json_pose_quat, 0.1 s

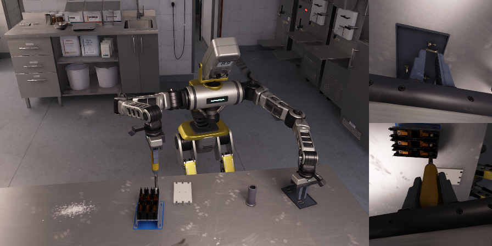R 439 -401 1029, 0 0 -100, -100 -2 0, 30. L 595 238 801, 0 0 -100, 5 -100 0, 18. Base. Camera 1615 -610 1864, -84 24 -49, 28 96 0
{"right": {"position": [0.439, -0.401, 1.029], "rotation": [0.001, 0.714, -0.700, 0.001], "gripper": 0.030}, "left": {"position": [0.595, 0.238, 0.801], "rotation": [0.001, 1.000, 0.025, 0.000], "gripper": 0.018}, "base": [0.000, 0.000, 0.000]}

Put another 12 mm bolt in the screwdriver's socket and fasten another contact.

{"right": {"position": [0.439, -0.404, 1.016], "rotation": [0.001, 0.714, -0.700, 0.000], "gripper": 0.000}, "left": {"position": [0.594, 0.238, 0.801]}}
